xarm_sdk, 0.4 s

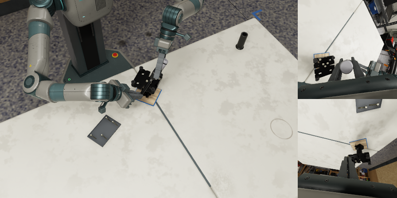R 699 -109 950, 0 68 -73, -100 0 0, 4. L 706 -12 1046, 29 -47 -84, 53 -65 55, 33. Base. Camera 1322 -527 2128, -42 32 -85, 59 81 1
right.set_servo_cartesian([699.3, -108.6, 950.4, 179.9, 43.1, -90.0])
right.set_gripper_position(25)
left.set_servo_cartesian([706.0, -12.2, 1046.0, 146.8, 3.5, 37.2])
left.set_gripper_position(218)
base.move(0.0, 0.0, 0.0)

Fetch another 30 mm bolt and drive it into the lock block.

right.set_servo_cartesian([698.8, -108.0, 950.3, 179.8, 43.2, -90.0])
right.set_gripper_position(106)
left.set_servo_cartesian([705.7, -12.0, 1046.1, 147.0, 3.5, 37.1])
left.set_gripper_position(118)
